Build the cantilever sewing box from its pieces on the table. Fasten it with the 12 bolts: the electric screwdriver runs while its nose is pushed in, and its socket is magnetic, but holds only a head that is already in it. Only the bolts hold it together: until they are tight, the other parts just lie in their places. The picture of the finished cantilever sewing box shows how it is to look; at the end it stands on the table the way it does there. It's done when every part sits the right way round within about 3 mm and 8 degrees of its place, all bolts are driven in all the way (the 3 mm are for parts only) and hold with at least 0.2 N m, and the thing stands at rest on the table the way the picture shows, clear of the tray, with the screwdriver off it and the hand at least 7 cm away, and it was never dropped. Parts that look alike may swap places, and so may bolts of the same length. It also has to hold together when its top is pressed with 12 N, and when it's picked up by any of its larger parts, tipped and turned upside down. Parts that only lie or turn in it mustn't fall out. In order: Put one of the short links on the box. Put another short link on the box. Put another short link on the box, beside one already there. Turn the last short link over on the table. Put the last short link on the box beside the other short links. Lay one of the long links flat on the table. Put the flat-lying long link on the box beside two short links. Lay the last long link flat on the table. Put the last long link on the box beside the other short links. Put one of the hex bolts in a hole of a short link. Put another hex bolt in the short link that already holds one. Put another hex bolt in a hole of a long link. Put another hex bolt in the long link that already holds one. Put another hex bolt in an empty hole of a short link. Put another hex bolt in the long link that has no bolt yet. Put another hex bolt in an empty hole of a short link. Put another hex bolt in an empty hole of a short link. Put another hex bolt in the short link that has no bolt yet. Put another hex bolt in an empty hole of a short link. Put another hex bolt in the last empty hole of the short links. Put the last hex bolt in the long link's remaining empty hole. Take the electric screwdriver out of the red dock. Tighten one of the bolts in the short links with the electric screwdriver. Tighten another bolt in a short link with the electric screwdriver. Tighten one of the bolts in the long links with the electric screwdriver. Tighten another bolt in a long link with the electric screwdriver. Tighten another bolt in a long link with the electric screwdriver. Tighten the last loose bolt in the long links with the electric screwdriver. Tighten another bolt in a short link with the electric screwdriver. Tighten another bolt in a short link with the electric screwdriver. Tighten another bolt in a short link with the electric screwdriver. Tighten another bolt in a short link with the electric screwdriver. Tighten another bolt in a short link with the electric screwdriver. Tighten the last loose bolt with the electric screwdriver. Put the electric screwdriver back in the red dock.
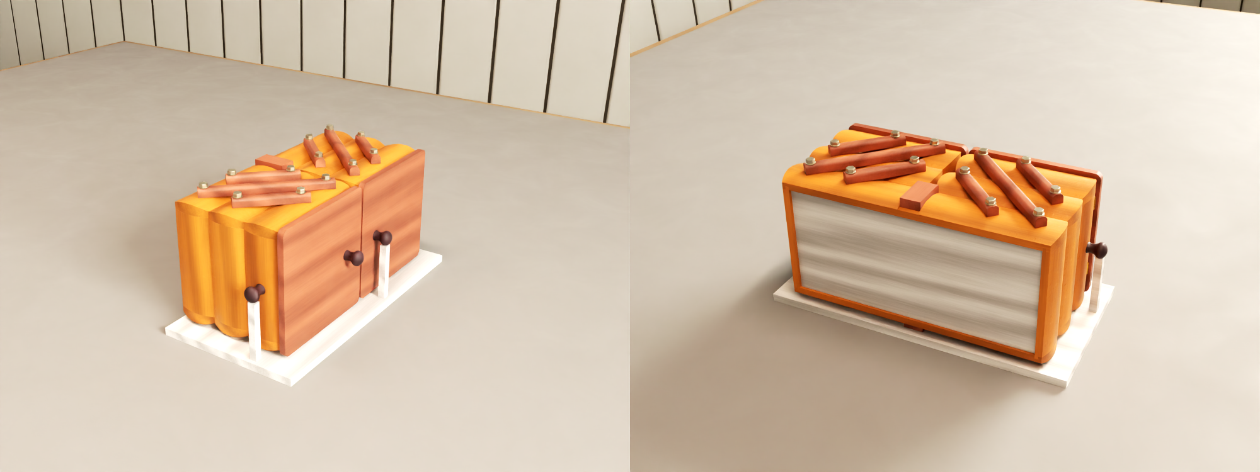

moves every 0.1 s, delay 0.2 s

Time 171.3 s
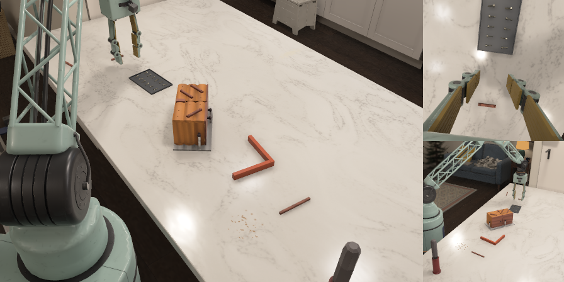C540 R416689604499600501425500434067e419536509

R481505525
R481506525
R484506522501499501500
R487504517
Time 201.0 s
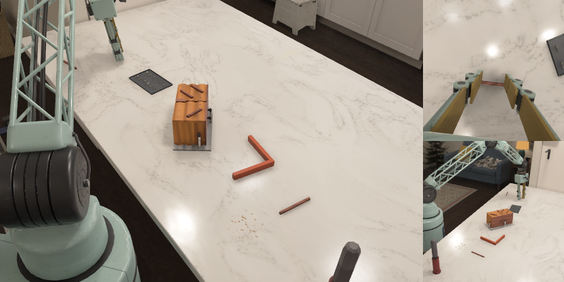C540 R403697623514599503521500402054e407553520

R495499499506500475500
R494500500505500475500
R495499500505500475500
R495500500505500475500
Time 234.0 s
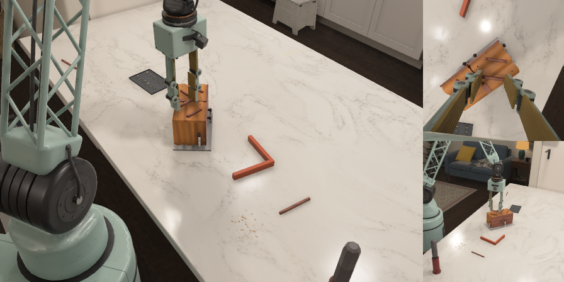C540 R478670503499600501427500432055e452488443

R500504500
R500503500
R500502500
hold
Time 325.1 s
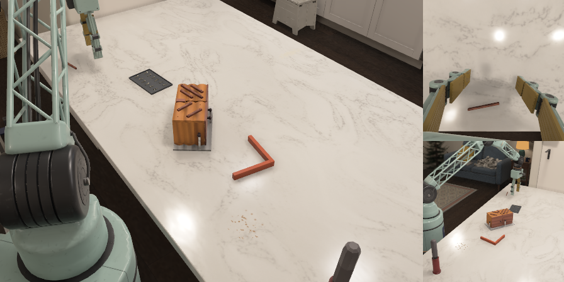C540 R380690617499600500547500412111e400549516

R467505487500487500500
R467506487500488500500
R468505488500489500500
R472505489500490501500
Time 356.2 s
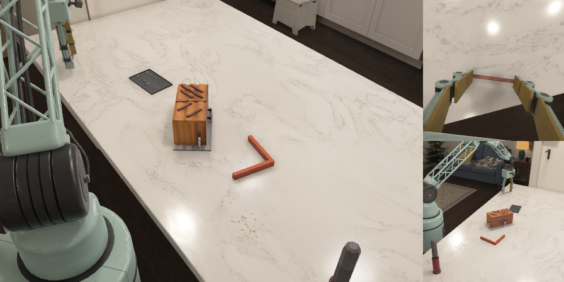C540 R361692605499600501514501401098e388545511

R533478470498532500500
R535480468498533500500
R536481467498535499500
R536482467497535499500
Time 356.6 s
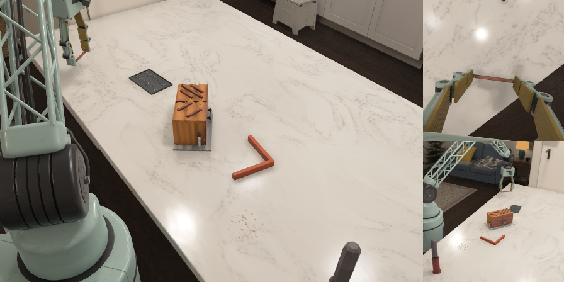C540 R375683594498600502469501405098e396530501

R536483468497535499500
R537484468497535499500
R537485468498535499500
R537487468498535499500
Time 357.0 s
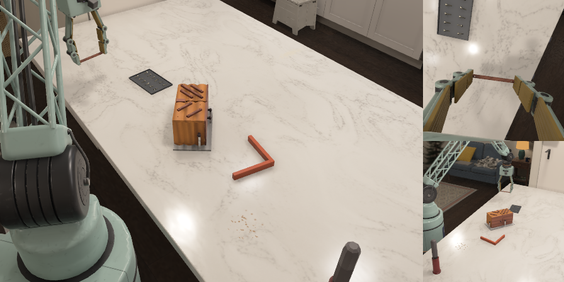C540 R392675578498600502421500439098e408514488

R536488468498536499500
R536489468498536499500
R537490467498535499500
R537491467498535500500
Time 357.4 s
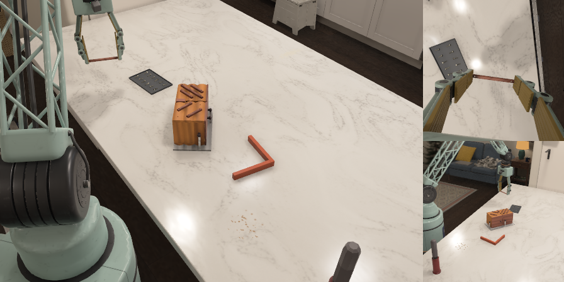C540 R406670566498600503402499481098e414507480

R537491467498535500500
R537491467498535499500
R537492467498536499500
R537494467498536499500
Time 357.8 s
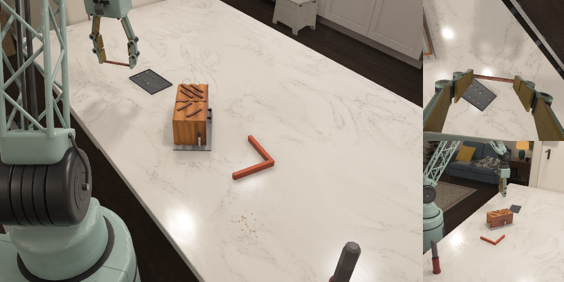C540 R422666552498600503406497533098e423499469

R537495467498535499500
R538496468498535499500
R538496468498536499500
R537498468498536499500
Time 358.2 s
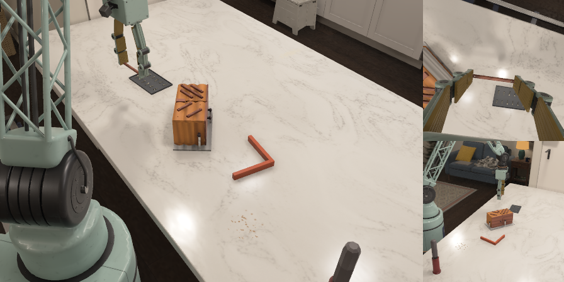C540 R440663536499600503441497581098e433492456

R536499468498535498500
R536500468498535498500
R536501468498536499500
R537503467498536499500
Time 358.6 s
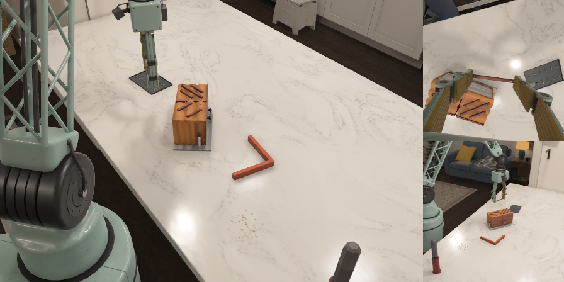C540 R455663522499600503491497600098e440488447

R537505468498535499500
R536507469498534498500
R534508471498532498500
R529510476498527498500
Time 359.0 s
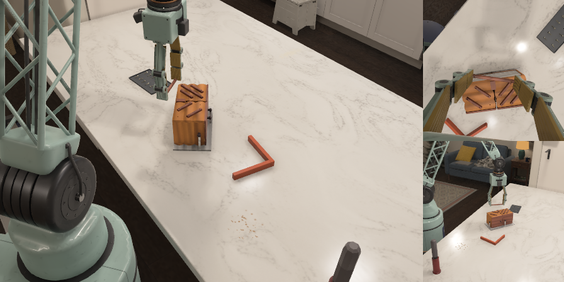C540 R471665508499600502542498591098e447487441

R523510480498521498500
R516510486498515498500
R511508491499510498500
R506506496499505499500
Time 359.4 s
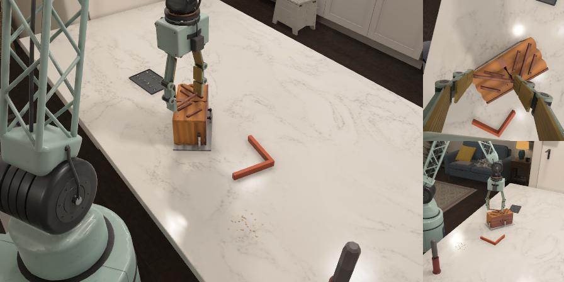C540 R481669499500600501570499572098e453487440

R502504499
hold
R500501500500500499500
hold
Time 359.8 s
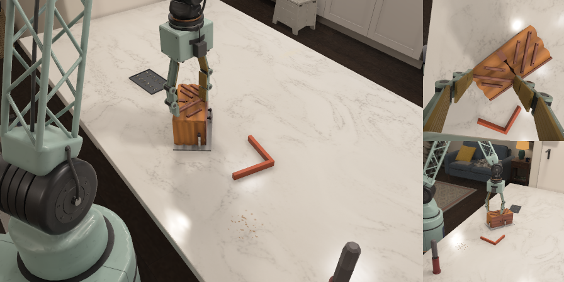C540 R482670498500600500573500568098e454488441

hold
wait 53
R500501500
hold
R500502500
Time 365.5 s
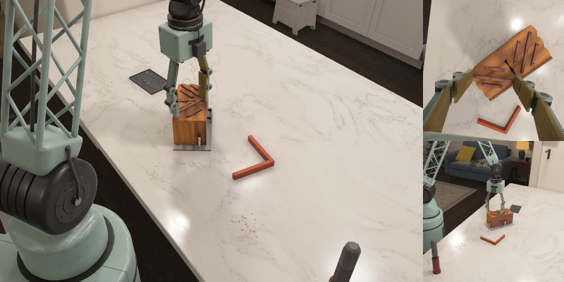C540 R482671498501600500573499568098e454488441

R500503499
R500504500
R499504500
R499503500
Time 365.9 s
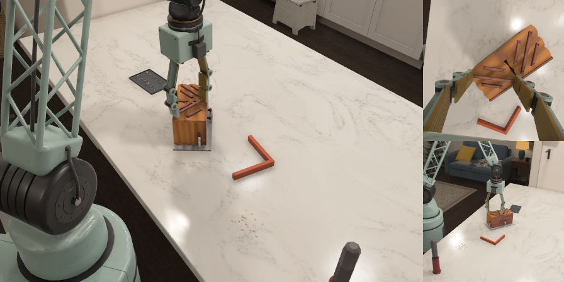C540 R482671498501600500573499568098e454488441

R500502499
R500502500
R500502500
hold
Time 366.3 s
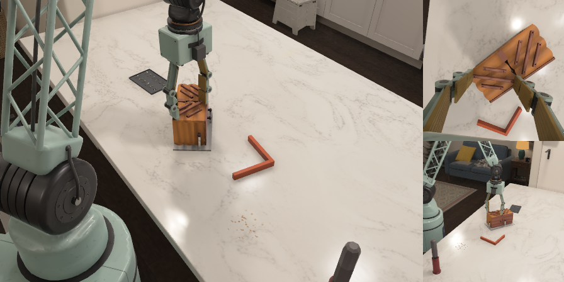C540 R482673498501600500573499568098e455489443

hold
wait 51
R500501500500500500514
R500501500500500500504
R500500500
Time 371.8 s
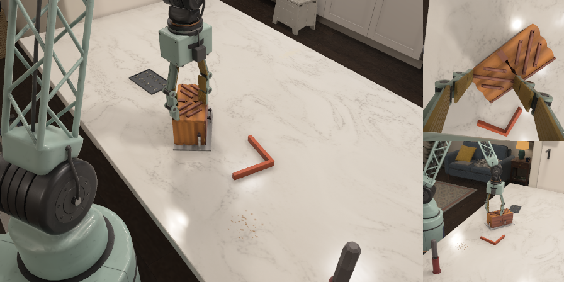C540 R482673498501600500573499568098e455489443

hold
hold
hold
hold
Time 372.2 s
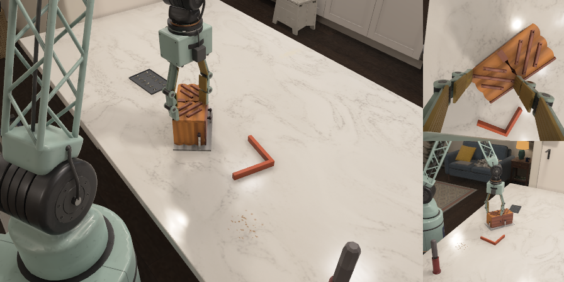C540 R482673498501600500573499568103e455489443

hold
R500498500
R500497500
R500495500500500500503
R500494500
R500492500500500500507
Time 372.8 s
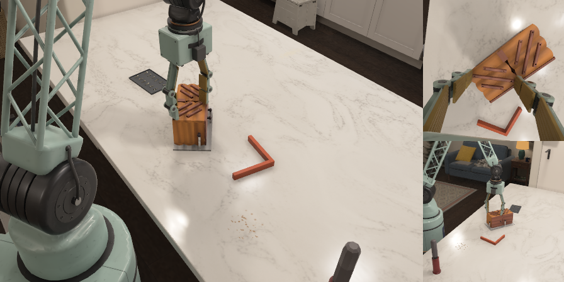C540 R482672498501600501573499568103e455488442

R501491500
R501491500
R500493500
hold
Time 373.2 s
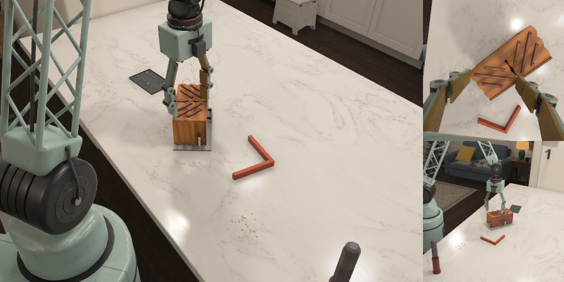C540 R482670498501600501573499568110e453487440

R500499500
R500500500500500500504
hold
hold
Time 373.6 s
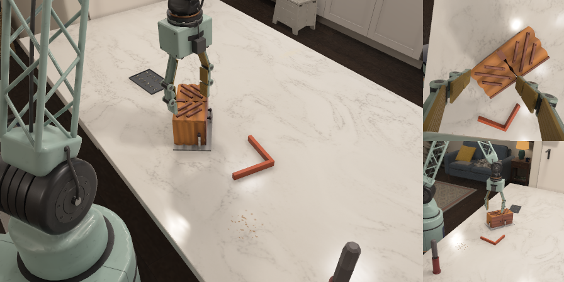C540 R482668498501600501573499568110e453486438

R500500500500500500497
hold
hold
hold
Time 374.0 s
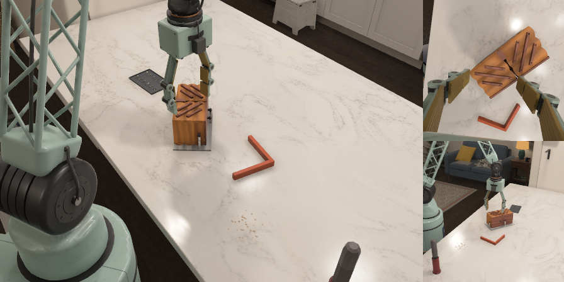C540 R482668498501600501573499568110e453486438

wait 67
R500500500500500500503
R500499502500499501500
R500498505500498501492
R499497512500497500500
R498495520500494500478
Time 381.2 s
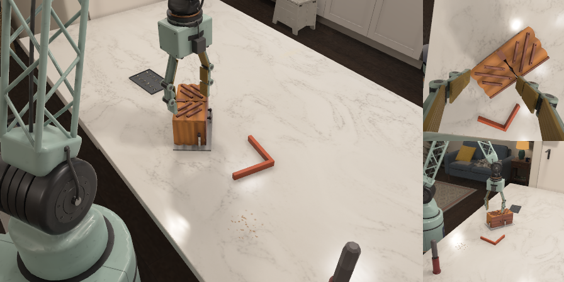C540 R482667498501600501573499569113e453486438

R497493529500491500500
R495492535500488501485
R493493542500486501500
R493495547501484501482
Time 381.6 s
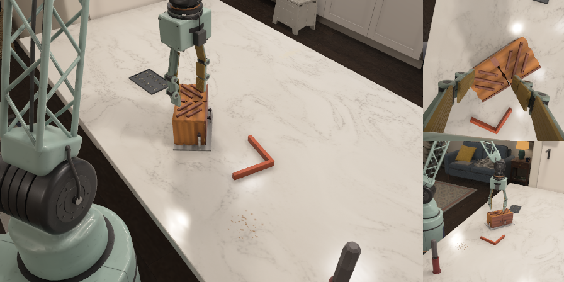C540 R481665508501600500565499576087e452488443

R491497549501483501500
R490498550501481502479
R489501550502480502500
R488503549502480502480
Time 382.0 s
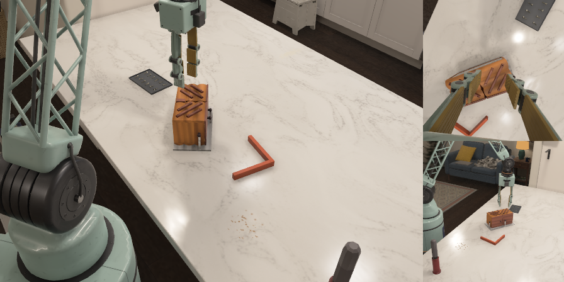C540 R478663525500600499547501588061e451492452

R487506549502479501500
R487509550502478501485
R486512548502478502500
R485515546502478502495
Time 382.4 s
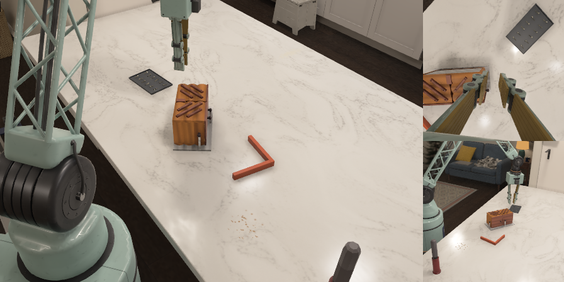C540 R472664549498600498514502599024e450502470

R484519544503477502500
R483522542503477502500
R484525540502477502500
R482529538502477502500
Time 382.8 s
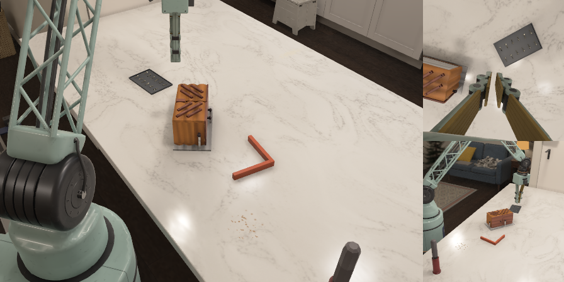C540 R466669566497600497485502599011e449510481

R481531533503478501500
R482531527503480501500
R485528520503483501500
R488524515502487501500
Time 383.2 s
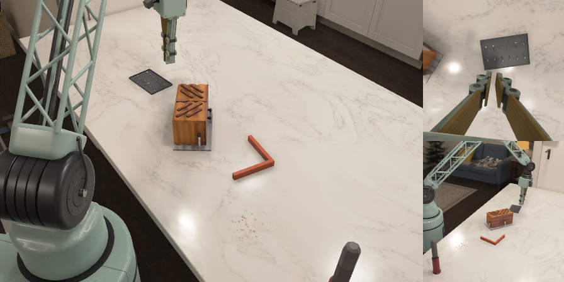C540 R459681582495600496453502588011e446523496

R491517509502491501500
R495511506502494501500
R498506502
hold
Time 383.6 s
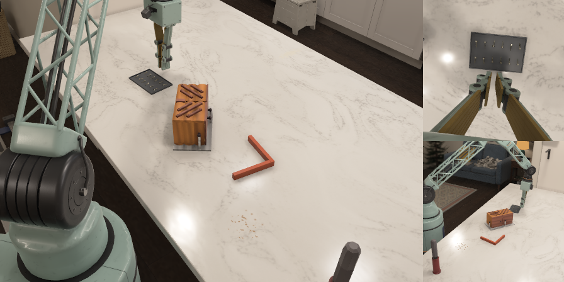C540 R453691589495600495436501577011e444532504

R500500500501500500500
hold
hold
hold
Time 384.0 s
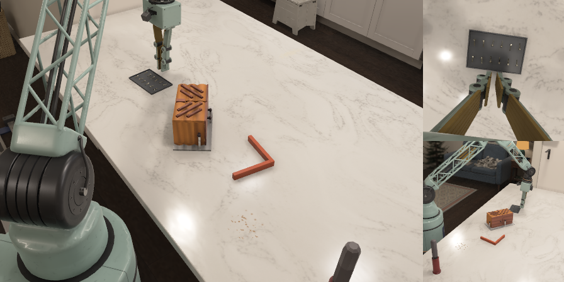C540 R453692590495600497434499575011e444532505

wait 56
R500500499
R499500497500499501500
R498500493499498501500
R497499488499498501500
R495499483498497502500
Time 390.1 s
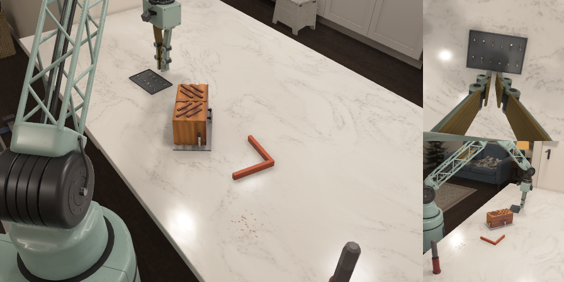C540 R452692589494600497433499574011e444532504

R495498478497496502500
R495500476497495503500
R495500477497496503500
R495501481497497502500
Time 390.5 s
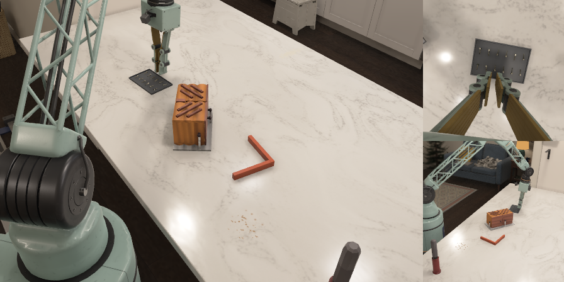C540 R451692583493600494430499572011e444529502

R495503487497497502500
R497503491
R500503496
R500502499
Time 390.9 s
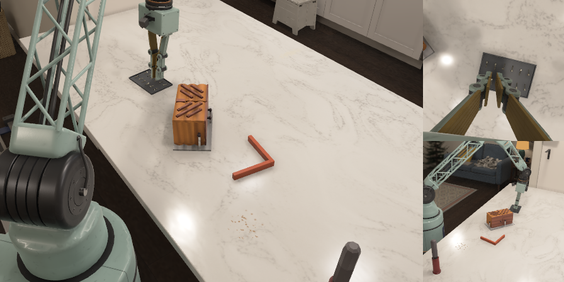C540 R449693574490599491426499567011e444527500

hold
hold
hold
hold
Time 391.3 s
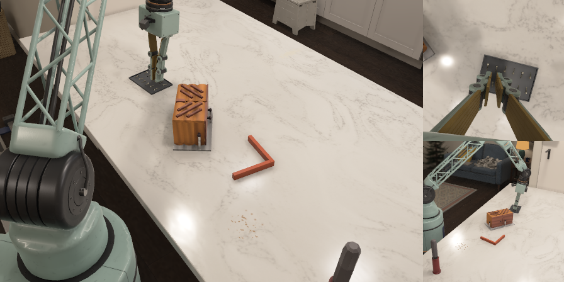C540 R449694573490599490426499567011e444527500

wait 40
R500501500500499500500
R500503500
R500505500500499500500
R500506500500499500500
R500506500500499500500
